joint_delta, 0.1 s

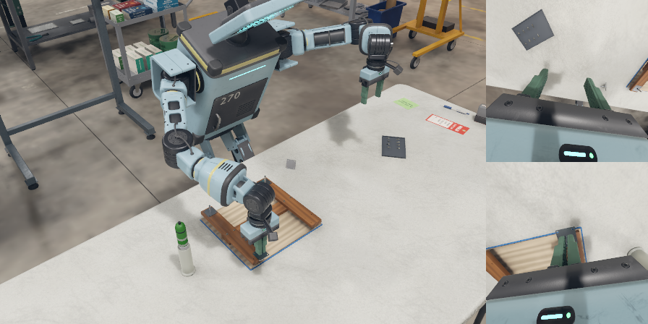R joints 104 35 -87 55 -96 82 -159, 642 -344 81, 0 0 -100, -2 -100 0, 5. L joints 124 62 -84 106 98 -102 45, 471 342 282, 0 0 -100, 0 -100 0, 70. Torso joints 418. Base. Camera 1375 -924 1122, -65 47 -60, 61 79 -4

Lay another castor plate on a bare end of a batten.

R490541498577496496531496 B500500500
